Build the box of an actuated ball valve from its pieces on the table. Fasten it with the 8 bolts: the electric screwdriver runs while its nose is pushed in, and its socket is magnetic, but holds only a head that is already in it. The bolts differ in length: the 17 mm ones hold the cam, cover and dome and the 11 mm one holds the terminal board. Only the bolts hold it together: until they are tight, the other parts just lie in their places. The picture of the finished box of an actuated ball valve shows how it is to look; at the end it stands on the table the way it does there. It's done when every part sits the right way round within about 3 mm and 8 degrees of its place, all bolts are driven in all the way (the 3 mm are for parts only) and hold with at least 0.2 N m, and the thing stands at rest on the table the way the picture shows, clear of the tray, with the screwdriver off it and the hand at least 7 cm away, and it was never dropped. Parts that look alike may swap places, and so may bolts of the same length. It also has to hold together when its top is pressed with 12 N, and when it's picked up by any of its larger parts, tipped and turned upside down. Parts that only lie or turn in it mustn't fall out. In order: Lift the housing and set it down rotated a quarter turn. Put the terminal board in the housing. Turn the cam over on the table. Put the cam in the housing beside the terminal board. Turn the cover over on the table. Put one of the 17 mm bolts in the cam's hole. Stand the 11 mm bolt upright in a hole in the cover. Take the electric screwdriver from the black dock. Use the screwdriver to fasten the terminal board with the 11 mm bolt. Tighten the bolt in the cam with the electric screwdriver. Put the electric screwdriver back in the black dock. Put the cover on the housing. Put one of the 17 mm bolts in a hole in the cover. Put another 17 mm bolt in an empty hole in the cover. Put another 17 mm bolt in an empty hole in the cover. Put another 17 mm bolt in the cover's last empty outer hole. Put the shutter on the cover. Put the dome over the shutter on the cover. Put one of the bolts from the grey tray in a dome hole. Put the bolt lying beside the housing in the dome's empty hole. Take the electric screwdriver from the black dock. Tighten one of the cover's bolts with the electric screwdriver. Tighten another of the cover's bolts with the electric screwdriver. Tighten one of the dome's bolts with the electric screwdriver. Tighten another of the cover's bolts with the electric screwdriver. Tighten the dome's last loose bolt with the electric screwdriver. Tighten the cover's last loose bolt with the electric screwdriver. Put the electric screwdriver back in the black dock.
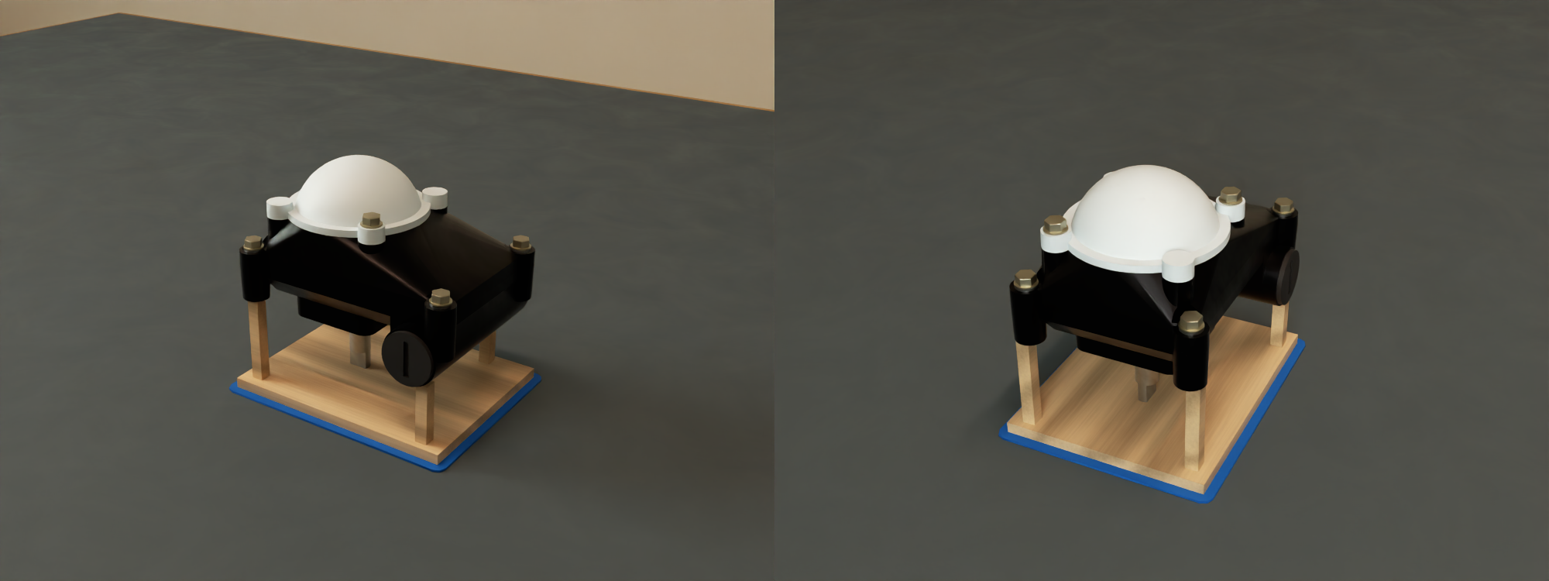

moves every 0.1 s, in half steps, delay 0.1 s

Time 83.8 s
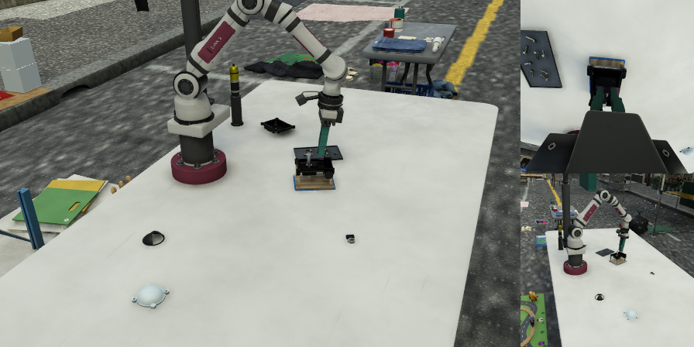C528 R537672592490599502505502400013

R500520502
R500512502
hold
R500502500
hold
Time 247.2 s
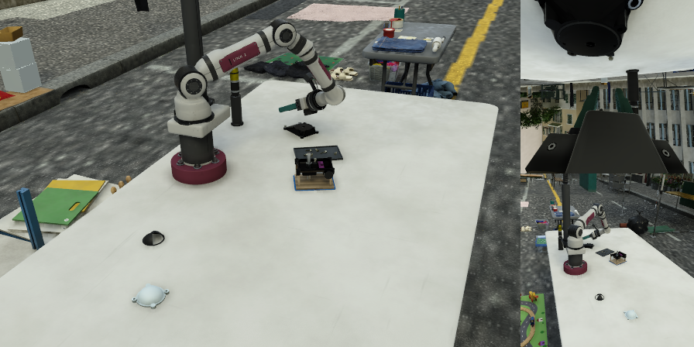C528 R514675697439548563425490435038

R462438553435484511500
R456442551432488503500
R451438548429492493500
R449438542429496485500
R442442534432504473500
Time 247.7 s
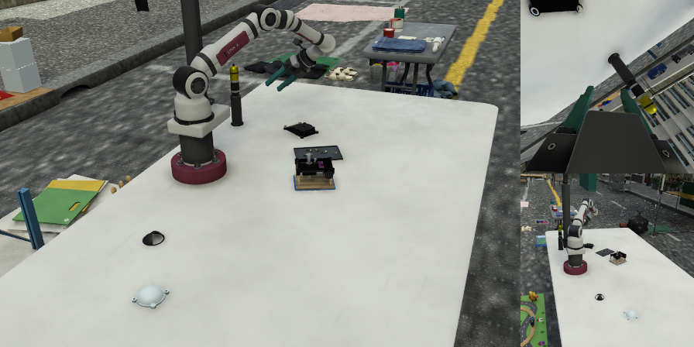C528 R503658710433572517432449447051

R436448529437510462500
R431454523443516454500
R431460519452520445500
R430466509466524440500
R430472501480526441500
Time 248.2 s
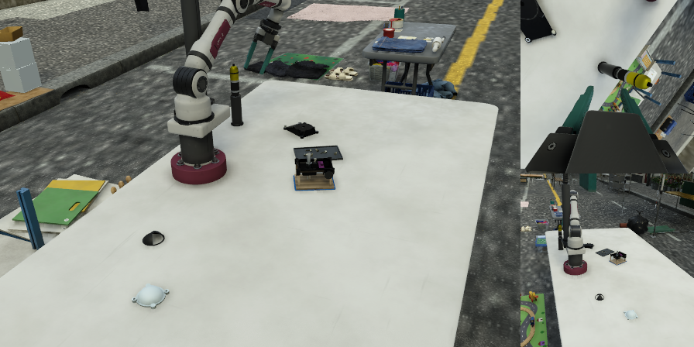C528 R485645717467592480409463483051

R439480494490526451500
R451486493499524460500
R468492494502518472500
R478496496503510484500
R488498497502504494500
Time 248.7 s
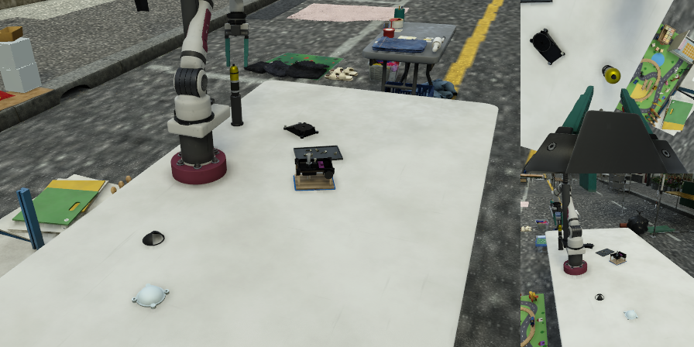C528 R473641716498598478400498502051

hold
R500500500
hold
hold
hold
hold
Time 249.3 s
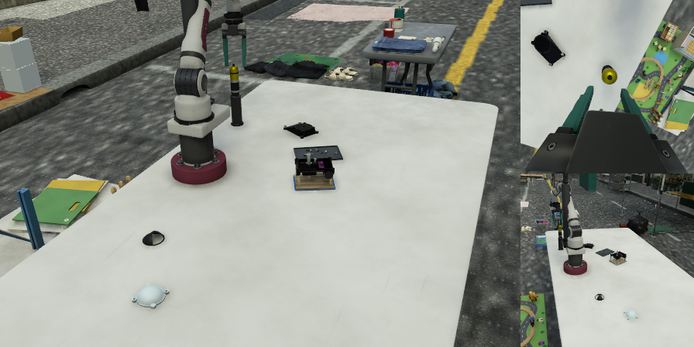C528 R471641715500598479400501504051

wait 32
R500504498
R500510496
R497518492
R497528486
R497536482502500500500
R496542478
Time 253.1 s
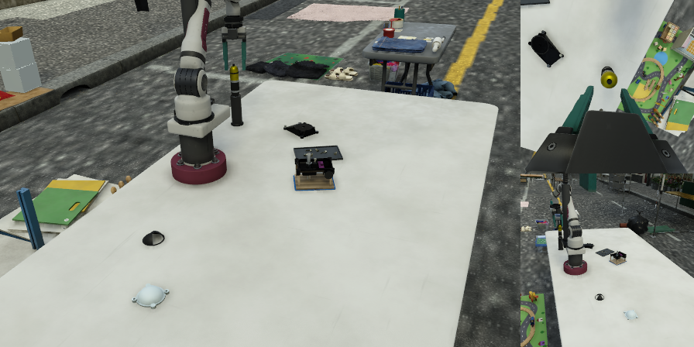C528 R471645714500598479400501504051

R496542478
R499540482
R499536486
R499532488
R499526492
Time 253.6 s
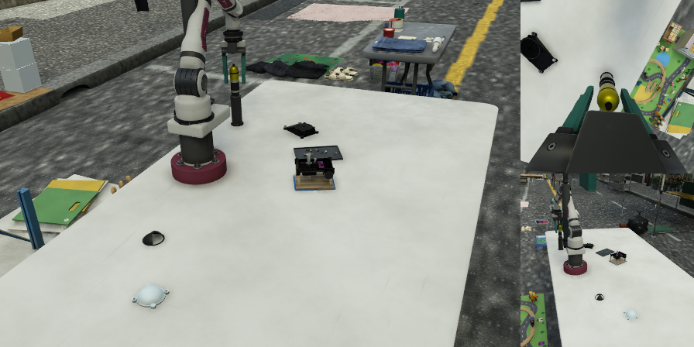C528 R470656709500598480400501504051

R500520496
R498514498
R498510500
hold
hold
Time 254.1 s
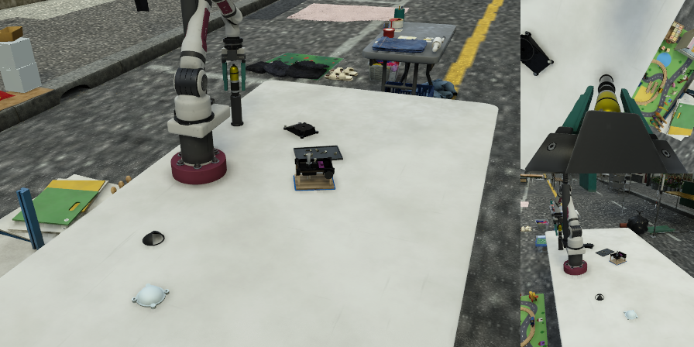C528 R470661707500598480400501504051

R500500500502500500460
R500500500502500500460
R500500500500500500460
R500500500500500500460
R500500500500500500468
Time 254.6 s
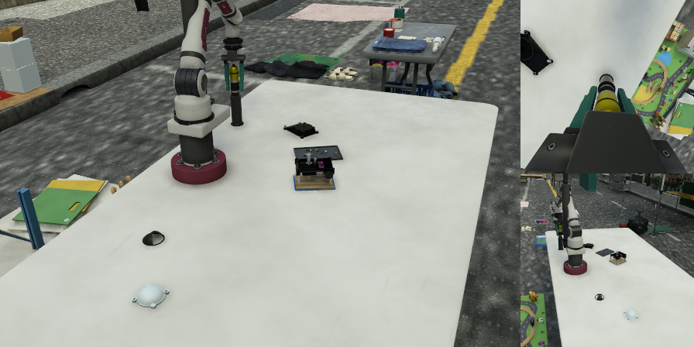C528 R470661708500598480400501504039

hold
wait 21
R500496500
R500486500496500502500
R500470502494500502500
R502452506492500501500
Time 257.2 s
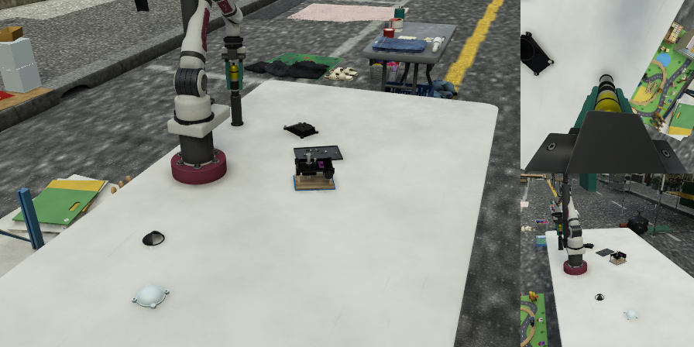C528 R470660707500598479400501504031

R502438506490500501500
R502428506490500503500
R505422508490500503500
R507420512492498503500
R511430513494492504500
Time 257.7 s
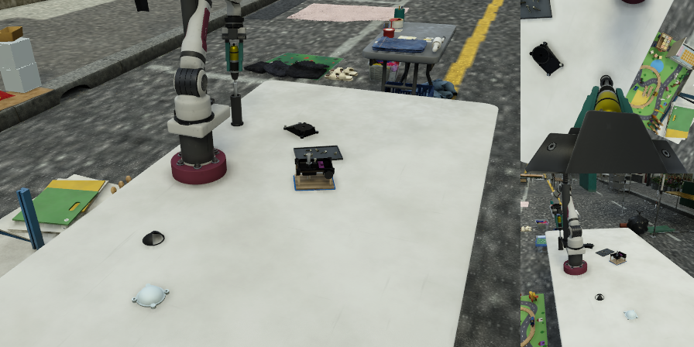C528 R471641709498596471400499504031

R515446515498482506500
R525466516503466508500
R539486517507450510500
R549502515509436513500
R557514510511424515500
